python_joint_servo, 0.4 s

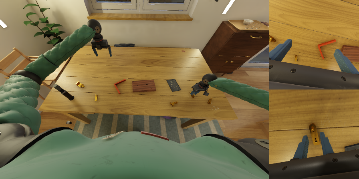R joints 29 76 -57 109 -112 69 -157, 580 -534 31, 0 0 -100, -17 98 0, 30. L joints 57 47 -52 103 70 -105 46, 780 294 279, 0 0 -100, 0 -100 0, 110. Torso joints 777. Camera 132 1 763, 54 3 -84, 4 -100 0
right.servo_j([0.503, 1.320, -0.993, 1.905, -1.958, 1.206, -2.735])
right.gripper.move(0.030)
left.servo_j([0.987, 0.821, -0.916, 1.797, 1.223, -1.838, 0.798])
left.gripper.move(0.110)
torso.move(0.777)

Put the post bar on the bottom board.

right.servo_j([0.492, 1.305, -1.000, 1.889, -1.974, 1.190, -2.734])
